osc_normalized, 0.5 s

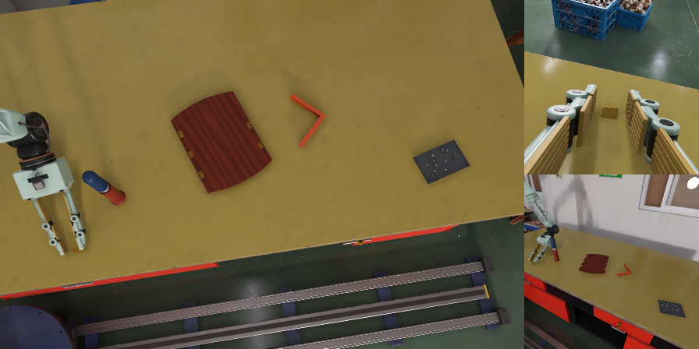R 351 -481 40, -84 -11 -53, -13 99 0, 41. Base. Camera 102 -1008 1235, 29 -4 -95, -15 -99 -1

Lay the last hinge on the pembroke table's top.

[-0.015, 0.000, -0.037, -0.001, 0.007, -0.001, 0.53, 0.000, 0.000, 0.000]
